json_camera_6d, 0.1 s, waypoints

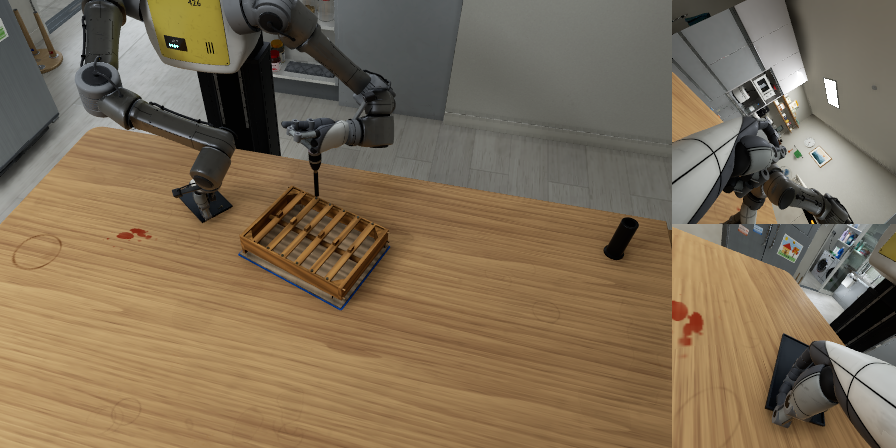R -352 -26 1468, 2 77 63, -45 -56 70, 0, tips 19 44 122, 20 56 123, 7 48 68, -11 47 60. L -115 -241 1266, -94 -33 8, 28 -61 74, 0, tips 25 -83 120, 25 -85 101, 5 -35 63, -12 -32 58. Base. Camera 1816, -1 -68 -73
{"right": {"position": [-0.352, -0.026, 1.468], "rotation": [-0.894, 0.299, -0.334, -0.448, -0.559, 0.698], "gripper": 0.000, "thumb": [0.019, 0.044, 0.122], "index": [0.020, 0.056, 0.123], "middle": [0.007, 0.048, 0.068], "ring": [-0.011, 0.047, 0.060]}, "left": {"position": [-0.115, -0.241, 1.266], "rotation": [0.194, -0.721, -0.666, 0.280, -0.610, 0.741], "gripper": 0.000, "thumb": [0.025, -0.083, 0.120], "index": [0.025, -0.085, 0.101], "middle": [0.005, -0.035, 0.063], "ring": [-0.012, -0.032, 0.058]}, "base": [0.000, 0.000, 0.000]}

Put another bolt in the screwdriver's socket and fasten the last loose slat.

{"right": {"position": [-0.353, -0.028, 1.465], "rotation": [-0.894, 0.300, -0.333, -0.448, -0.559, 0.698], "gripper": 0.000, "thumb": [0.020, 0.050, 0.120], "index": [0.020, 0.051, 0.121], "middle": [0.007, 0.048, 0.068], "ring": [-0.011, 0.047, 0.060]}, "left": {"position": [-0.115, -0.241, 1.266], "rotation": [0.190, -0.722, -0.665, 0.282, -0.609, 0.741], "gripper": 0.000, "thumb": [0.028, -0.095, 0.110], "index": [0.025, -0.078, 0.100], "middle": [0.006, -0.040, 0.061], "ring": [-0.013, -0.035, 0.054]}, "base": [0.000, 0.000, 0.000]}
